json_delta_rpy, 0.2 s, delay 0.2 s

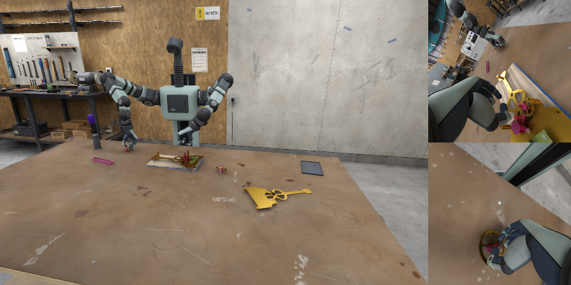R 417 -258 19, 48 -26 -84, -65 53 -54, 8, tips 14 25 91, 15 55 92, 5 37 63, -9 34 55. L 550 117 91, 13 -8 -99, 6 100 -7, 5, tips 15 -27 90, 15 -53 92, 6 -36 62, -9 -34 55. Base. Camera 1681 362 526, -94 -7 -34, -7 100 0

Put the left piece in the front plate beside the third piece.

{"right": {"grip": 0.01, "thumb": {"thumb_x": 0.0, "thumb_y": -2.1, "thumb_z": 0.1}, "index": {"index_x": 0.5, "index_y": -4.1, "index_z": 0.1}}}
